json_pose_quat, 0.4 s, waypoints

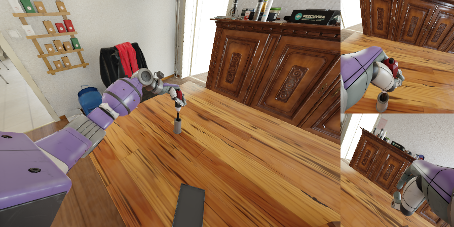R 539 -350 302, 52 13 -85, 85 0 52, 1, tips 18 35 107, 18 59 108, 6 43 74, -10 40 66. L 636 276 204, 2 -69 -72, -100 -9 5, 0, tips 14 -42 122, 23 -46 124, 6 -48 124, -10 -44 55. Base. Head 32 39. Camera 158 46 567, 66 42 -63, 54 -84 0
{"right": {"position": [0.539, -0.350, 0.302], "rotation": [0.147, 0.668, 0.691, 0.234], "gripper": 0.001, "thumb": [0.018, 0.035, 0.107], "index": [0.018, 0.059, 0.108], "middle": [0.006, 0.043, 0.074], "ring": [-0.010, 0.040, 0.066]}, "left": {"position": [0.636, 0.276, 0.204], "rotation": [0.268, 0.690, -0.621, 0.259], "gripper": 0.000, "thumb": [0.014, -0.042, 0.122], "index": [0.023, -0.046, 0.124], "middle": [0.006, -0.048, 0.124], "ring": [-0.010, -0.044, 0.055]}, "base": [0.000, 0.000, 0.000], "head": [0.565, 0.677]}

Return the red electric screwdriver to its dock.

{"right": {"gripper": 0.002, "thumb": [0.018, 0.035, 0.106], "index": [0.019, 0.060, 0.108]}, "left": {"position": [0.636, 0.275, 0.165], "rotation": [0.267, 0.690, -0.621, 0.259], "thumb": [0.020, -0.070, 0.108], "index": [0.017, -0.028, 0.113], "middle": [0.005, -0.035, 0.115], "ring": [-0.010, -0.043, 0.056]}}
